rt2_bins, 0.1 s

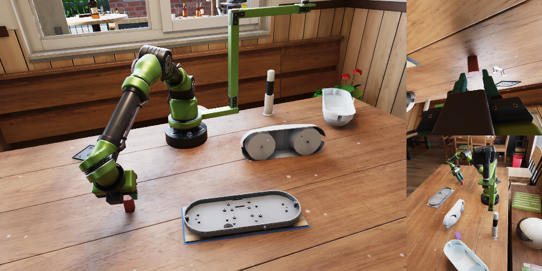R 346 -254 62, -54 13 -83, -21 -98 -2, 38. Camera 967 -203 556, -84 24 -49, 30 95 -5

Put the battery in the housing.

0 128 128 128 128 128 128 153
